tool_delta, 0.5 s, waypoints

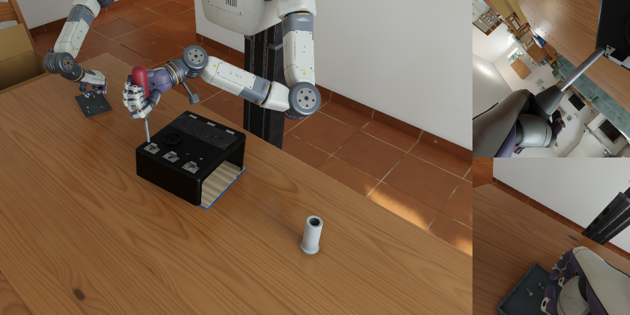R -529 832 1294, -11 99 13, 73 -1 68, 2, tips 18 34 106, 19 60 108, 6 43 74, -10 40 66, -21 39 60. L -254 570 810, -22 5 -98, 95 -20 -22, 0, tips 36 -58 106, 20 -34 73, 5 -35 74, -9 -30 72, -21 -28 70. Base. Camera 1611, 0 66 75, 100 0 0

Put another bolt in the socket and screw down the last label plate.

R507501519500500501499t500500500i500500500m500500500r500501500l500501500 L499500500500501501500t498488494i501491483m499492477r499489475l499487475 B500500500
